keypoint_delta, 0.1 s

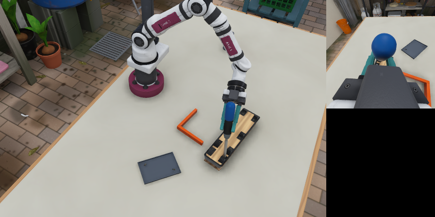R 238 837 590, -25 48 -84, -92 16 36, 29. Camera 1764, 0 78 63, 100 -1 0

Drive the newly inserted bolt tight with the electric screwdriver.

R500509512473493506526484485
